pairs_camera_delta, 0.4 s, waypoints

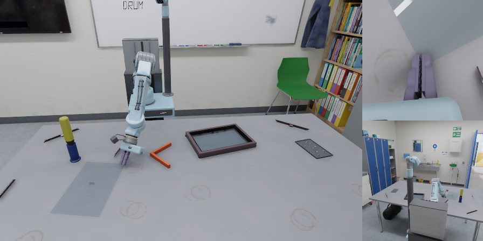R -263 189 985, -27 95 -19, -91 -19 36, 2. Base. Camera 1414, 0 -88 -48

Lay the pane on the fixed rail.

position x=+0 y=-1 z=-1 rotation rx=+0.5 ry=+0.1 rz=-0.2 grip=+10
